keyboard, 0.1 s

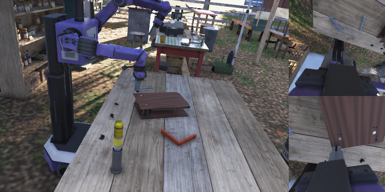R 13 569 1234, 0 100 0, 27 0 -96, 4. L 82 312 1675, -39 92 -3, 8 0 -100, 32. Base. Camera 685, 4 45 89, 100 -10 0

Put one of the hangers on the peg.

R> f2
